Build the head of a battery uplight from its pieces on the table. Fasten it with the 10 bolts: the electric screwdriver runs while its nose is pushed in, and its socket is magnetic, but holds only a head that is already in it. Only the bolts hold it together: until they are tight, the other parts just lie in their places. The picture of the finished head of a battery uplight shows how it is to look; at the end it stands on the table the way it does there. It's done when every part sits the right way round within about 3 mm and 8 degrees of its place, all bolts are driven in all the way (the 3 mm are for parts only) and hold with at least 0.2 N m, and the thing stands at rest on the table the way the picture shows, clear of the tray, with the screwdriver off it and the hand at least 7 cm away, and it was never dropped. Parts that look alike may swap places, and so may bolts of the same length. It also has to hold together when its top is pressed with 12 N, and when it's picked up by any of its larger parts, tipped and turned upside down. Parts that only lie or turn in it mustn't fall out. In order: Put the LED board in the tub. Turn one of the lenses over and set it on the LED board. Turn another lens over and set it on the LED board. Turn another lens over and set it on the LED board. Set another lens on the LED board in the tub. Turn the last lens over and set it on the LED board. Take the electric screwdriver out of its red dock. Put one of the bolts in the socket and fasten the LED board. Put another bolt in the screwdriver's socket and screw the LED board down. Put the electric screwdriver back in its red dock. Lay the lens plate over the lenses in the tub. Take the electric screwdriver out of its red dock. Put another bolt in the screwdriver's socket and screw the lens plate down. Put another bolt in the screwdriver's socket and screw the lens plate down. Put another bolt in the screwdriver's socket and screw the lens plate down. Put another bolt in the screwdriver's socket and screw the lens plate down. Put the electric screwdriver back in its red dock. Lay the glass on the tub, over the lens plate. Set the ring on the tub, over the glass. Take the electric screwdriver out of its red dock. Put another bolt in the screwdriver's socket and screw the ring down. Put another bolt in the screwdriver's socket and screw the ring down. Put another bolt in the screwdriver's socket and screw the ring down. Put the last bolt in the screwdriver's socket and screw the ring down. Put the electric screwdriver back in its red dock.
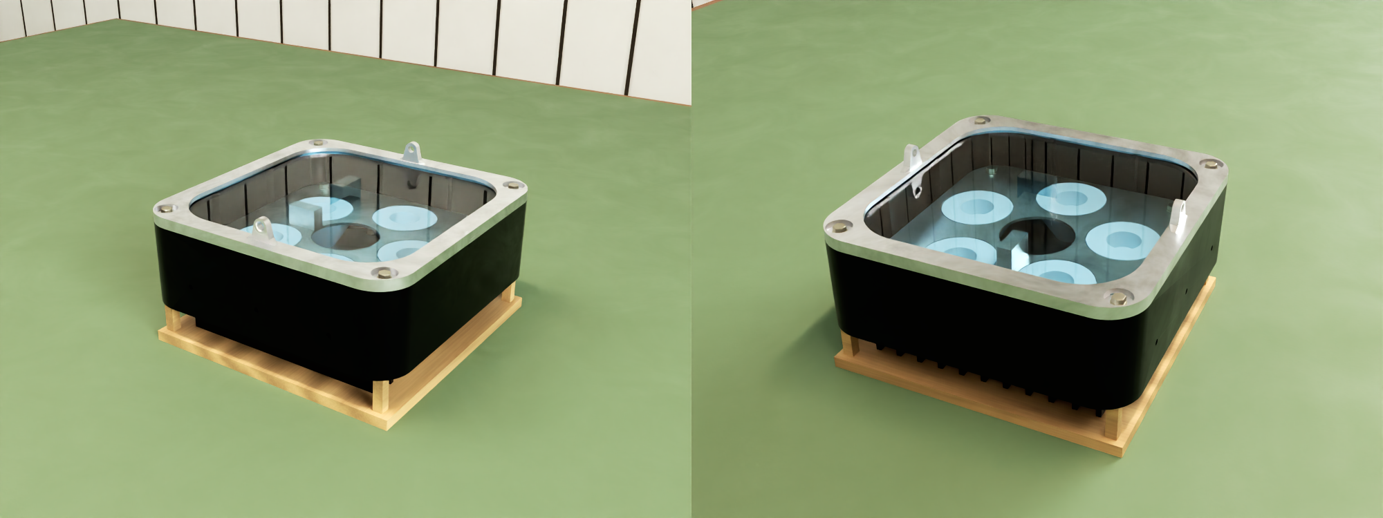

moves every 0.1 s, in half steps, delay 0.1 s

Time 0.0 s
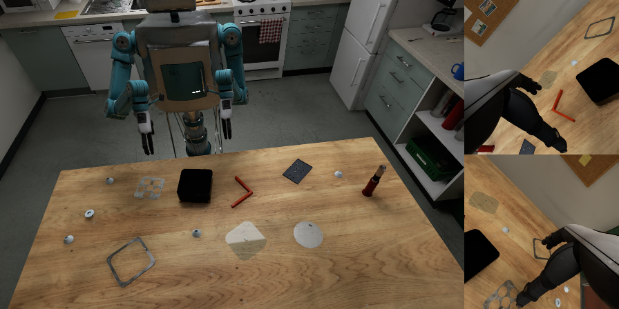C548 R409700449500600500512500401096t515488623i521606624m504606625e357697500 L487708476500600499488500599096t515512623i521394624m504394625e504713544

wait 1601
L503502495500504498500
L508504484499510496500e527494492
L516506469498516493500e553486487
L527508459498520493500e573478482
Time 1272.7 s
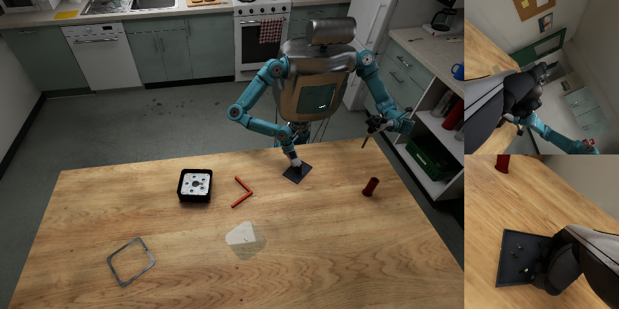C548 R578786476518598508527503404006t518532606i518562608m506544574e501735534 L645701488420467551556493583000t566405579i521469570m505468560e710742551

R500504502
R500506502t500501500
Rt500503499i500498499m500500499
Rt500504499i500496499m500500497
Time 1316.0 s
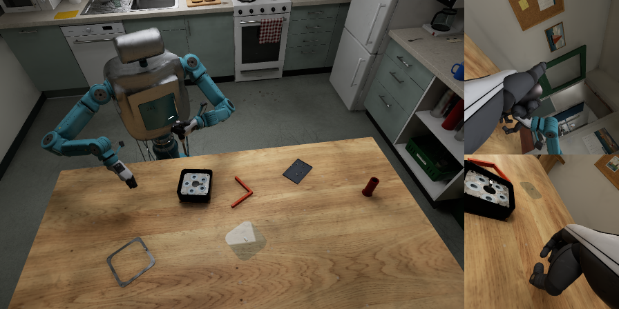C548 R377749429500600500573500432006t518532606i518562608m506543574e291717466 L424690464406467496498493600000t566405579i521469569m505468560e483740552

L488558491500508498500
L489572487500508498500
L489576487500508500500
L488570489
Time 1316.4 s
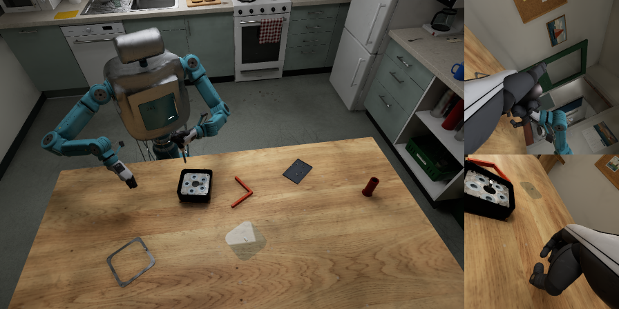C548 R377749429500600500573500432006t518532606i518562608m506543574e291717466 L422703461405467501504493600000t566405579i521469569m505468560e477745552

L491560494500502498500
L497550497
L498544500
L498530500
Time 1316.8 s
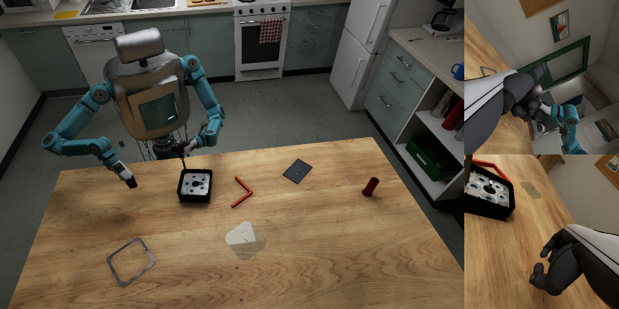C548 R377749429500600500573500432006t518532606i518562608m506543574e291717466 L420716460406467503506492600000t566405579i521469569m505468560e470750553

L498518500
L500508500
hold
hold
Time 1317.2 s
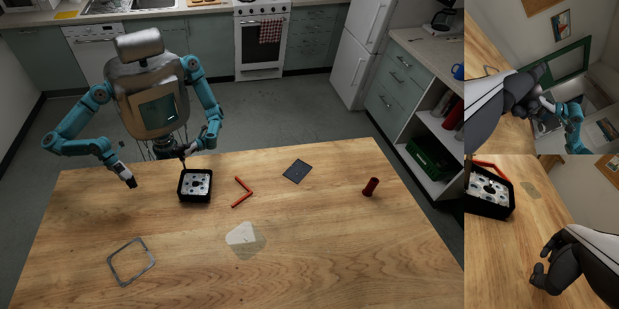C548 R377749429500600500573500432006t518532606i518562608m506543574e291717466 L420720460405467503505492600000t566405579i521469569m505468560e468751554

hold
hold
hold
hold
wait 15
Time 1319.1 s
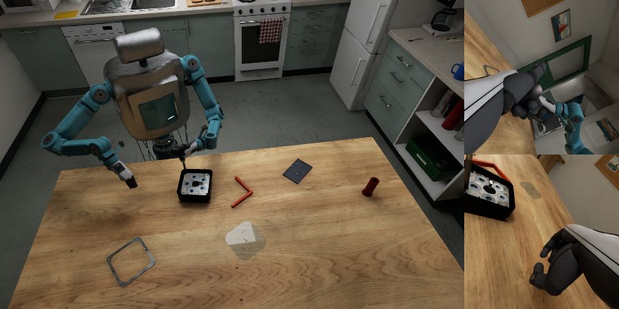C548 R377749429500600500573500432006t518532606i518562608m506543574e291717466 L420720460405467503505492600000t566405579i521469569m505468560e468751554

hold
hold
hold
hold
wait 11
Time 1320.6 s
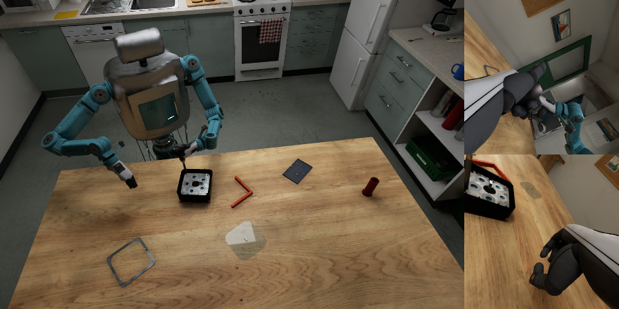C548 R377749429500600500573500432006t518532606i518562608m506543574e291717466 L420720460405467503505492600000t566405579i521469569m505468560e468751554

hold
hold
hold
hold
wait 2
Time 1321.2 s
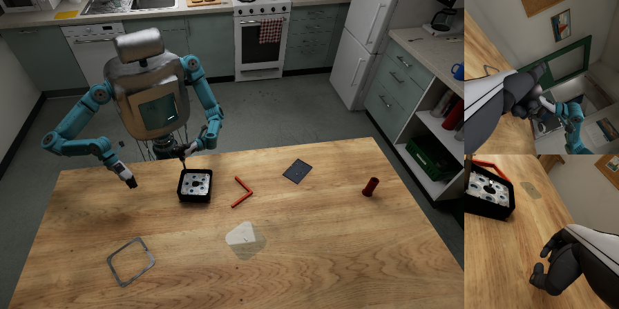C548 R377749429500600500573500432006t518532606i518562608m506543574e291717466 L420720460405467503505492600000t566405579i521469569m505468560e468751554

hold
L499502498
L499506498
L500506498
hold
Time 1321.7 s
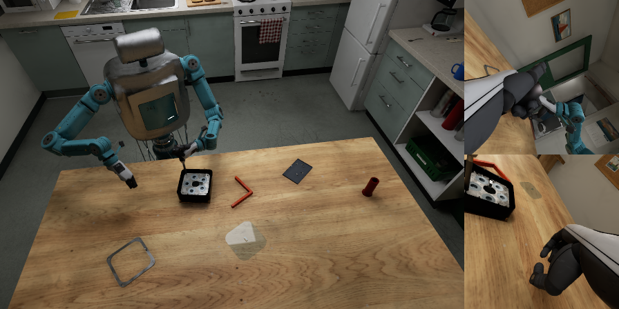C548 R377750429500600500573500432006t518532606i518562608m506543574e291717466 L420720460405467503505492600000t566405579i521469569m505468560e468751553

hold
L500500498
hold
hold
L500500502
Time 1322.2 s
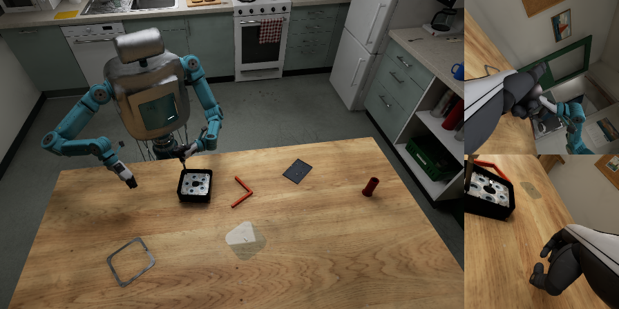C548 R377750429500600500573500432006t518532606i518562608m506543574e291717466 L420721459405467503505492600000t566405579i521469569m505468560e467751553

hold
L500500502
L498500501
L498500500
L499500498
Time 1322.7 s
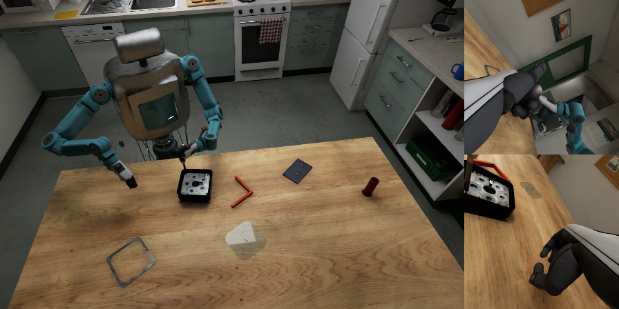C548 R377749429500600500573500432006t518532606i518562608m506543574e291717466 L420721460405468503505492600000t566405579i521469569m505468560e467751554

hold
L500500500
L501502502
hold
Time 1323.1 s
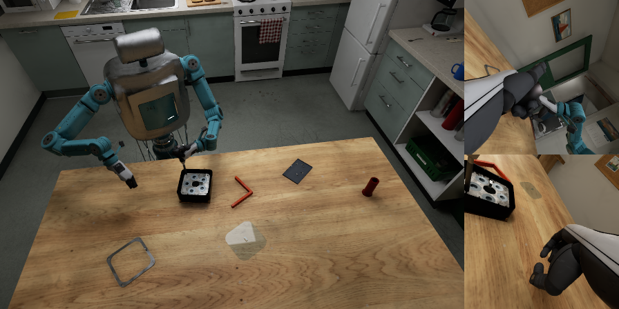C548 R377750429500600500573500432006t518532606i518562608m506543574e291717466 L420721459405468503505492600000t566405579i521469569m505468560e467751553

L500500500
hold
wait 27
L498502501
hold
